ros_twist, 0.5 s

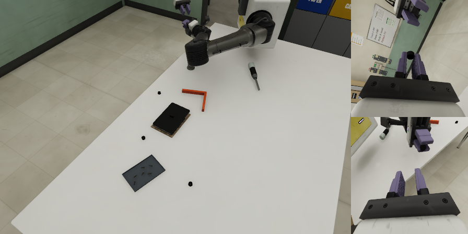R 424 -155 187, -38 82 -43, 90 43 0, 27. L 422 -29 169, 61 -79 -2, -23 -16 -96, 15. Base. Camera 418 1364 865, 3 -67 -74, -100 -5 0

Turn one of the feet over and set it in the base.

right_twist: {linear: {x: 0.000, y: 0.000, z: 0.000}, angular: {x: 0.00, y: 0.00, z: 0.00}}
right_gripper: {position: 0.027}
left_twist: {linear: {x: 0.110, y: 0.142, z: -0.014}, angular: {x: -0.52, y: 0.72, z: 0.71}}
left_gripper: {position: 0.000}
cmd_vel: {linear: {x: 0.000, y: 0.000}, angular: {z: 0.000}}
